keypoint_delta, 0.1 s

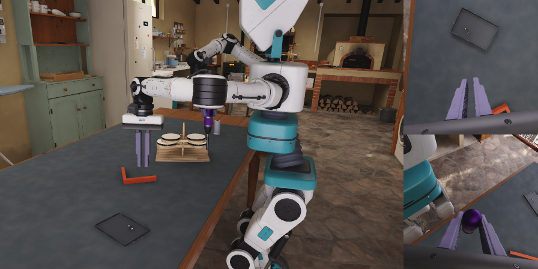R 41 267 1162, 26 79 -55, -91 0 -42, 35. L -186 395 933, 0 99 -11, -100 0 3, 13. Base. Camera 1311, 1 29 96, 100 -4 0

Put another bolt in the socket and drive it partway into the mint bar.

R500499501491500495508500504 L502528451497500521493500501 B500500500
